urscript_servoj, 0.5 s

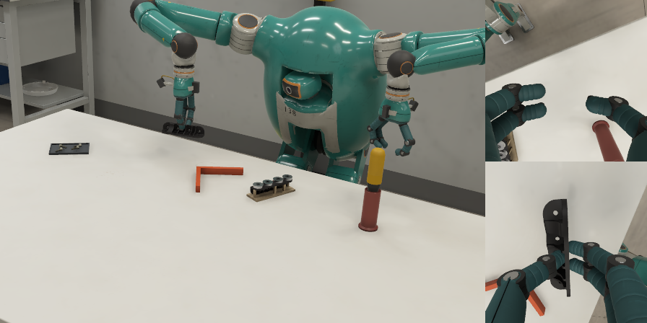R joints 91 95 -64 132 95 -81 -129, 385 -287 98, 0 0 -100, -99 -17 0, 0, tips 0 -8 145, 12 9 147, -12 9 146. L joints 113 107 -86 137 -79 79 115, 354 317 129, 0 0 -100, 49 87 0, 41, tips 0 29 129, 12 -29 131, -12 -28 131. Torso joints 387. Base. Camera 2035 654 772, -84 -38 -38, -43 90 5
servoj([1.5808, 1.6621, -1.1172, 2.3108, 1.6638, -1.4163, -2.2523]) # right
rq_move(254) # right
set_thumb([0.000, -0.008, 0.145]) # right
set_index([0.012, 0.009, 0.147]) # right
set_middle([-0.012, 0.009, 0.146]) # right
servoj([1.9748, 1.8646, -1.4934, 2.3958, -1.3836, 1.3826, 2.0139]) # left
rq_move(172) # left
set_thumb([0.000, 0.029, 0.129]) # left
set_index([0.012, -0.029, 0.131]) # left
set_middle([-0.012, -0.028, 0.131]) # left
set_torso([0.387])
set_base([0.000, 0.000, 0.0000])

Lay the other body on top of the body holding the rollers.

servoj([1.7392, 1.2453, -1.1561, 2.1609, 1.6202, -1.5579, -2.2832]) # right
rq_move(255) # right
set_thumb([0.000, 0.004, 0.139]) # right
set_index([0.012, -0.002, 0.142]) # right
set_middle([-0.012, 0.001, 0.143]) # right
servoj([1.9678, 1.8627, -1.4908, 2.3959, -1.3855, 1.3805, 2.0145]) # left
set_thumb([0.000, 0.030, 0.130]) # left
set_middle([-0.012, -0.028, 0.130]) # left
